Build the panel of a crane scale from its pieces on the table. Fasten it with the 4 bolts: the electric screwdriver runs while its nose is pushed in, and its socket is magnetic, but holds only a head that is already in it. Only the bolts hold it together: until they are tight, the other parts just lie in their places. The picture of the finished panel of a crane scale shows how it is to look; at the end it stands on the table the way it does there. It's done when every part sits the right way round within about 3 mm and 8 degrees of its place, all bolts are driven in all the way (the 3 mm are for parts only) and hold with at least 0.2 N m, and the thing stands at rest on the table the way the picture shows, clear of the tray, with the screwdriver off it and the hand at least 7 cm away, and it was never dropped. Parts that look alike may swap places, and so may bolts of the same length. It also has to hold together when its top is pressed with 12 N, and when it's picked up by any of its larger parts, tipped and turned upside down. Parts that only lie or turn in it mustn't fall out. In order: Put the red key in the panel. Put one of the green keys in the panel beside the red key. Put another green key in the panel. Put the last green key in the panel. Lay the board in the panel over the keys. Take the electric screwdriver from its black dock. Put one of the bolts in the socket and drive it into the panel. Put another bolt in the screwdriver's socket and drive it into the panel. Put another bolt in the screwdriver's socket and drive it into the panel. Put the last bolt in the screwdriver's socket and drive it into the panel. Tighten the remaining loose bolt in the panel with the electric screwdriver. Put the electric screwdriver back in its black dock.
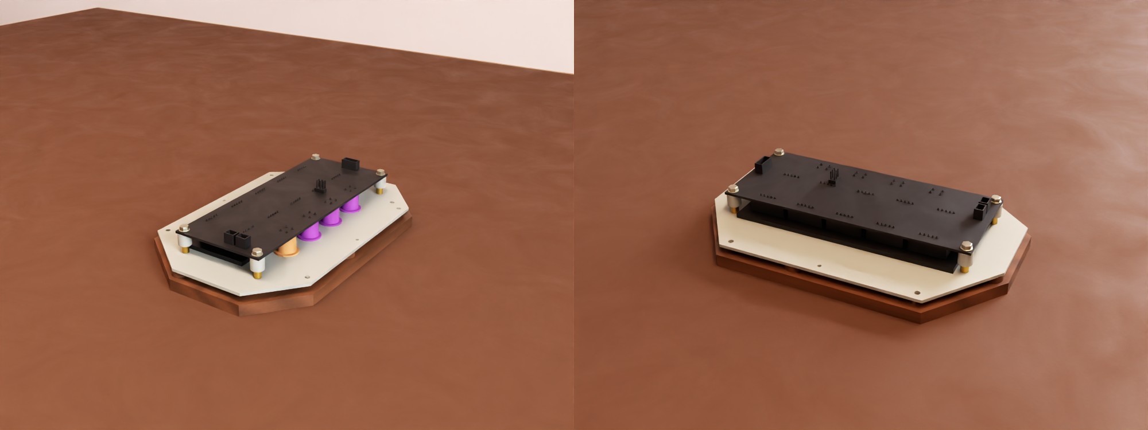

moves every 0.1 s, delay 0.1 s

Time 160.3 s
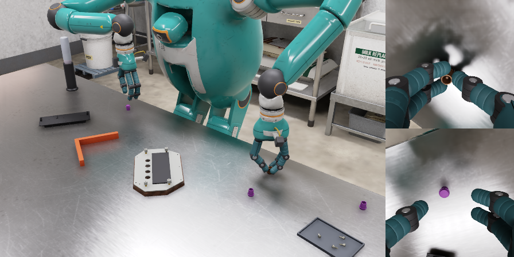C528 R441634573500600500555501416047t500467645i512531647m488531647e379577614 L548646472504600500400504495002t500510645i512493647m488490647e593536499

hold
hold
hold
hold
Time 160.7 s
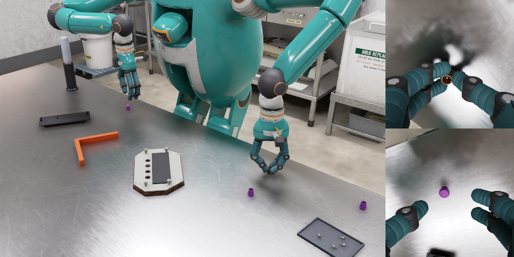C528 R441634573500600500555501416047t500467645i512531647m488531647e379577614 L548646472504600500400504495002t500510645i512493646m488490647e593536499

hold
L500495500
L500487501
L494477502500499500500
L484470503501499500500
L470474504501499500500
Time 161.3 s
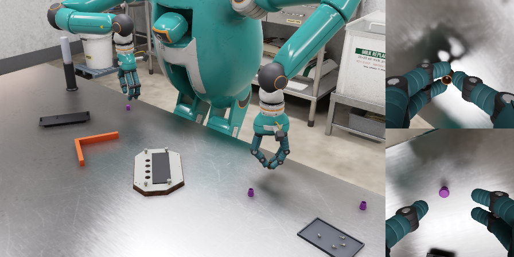C528 R441634573500600500555501416047t500467645i512531647m488531647e379577614 L546639473504600500400504494002t500510645i512493646m488490647e593531501

L456485506501499500500
L448494507501499500500e482528478
L446498507
L446498507501499500500
